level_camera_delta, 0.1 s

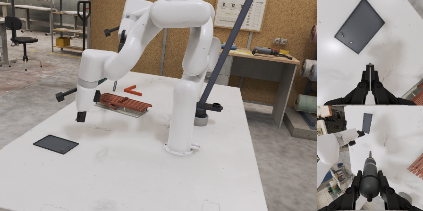R -144 239 1358, -7 76 -65, 8 65 76, 35. L -266 475 1079, -18 97 14, -34 -20 92, 2. Camera 593, 4 35 94, 99 -10 0

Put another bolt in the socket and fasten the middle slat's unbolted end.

R500499500500500500485 L508498506501518503498
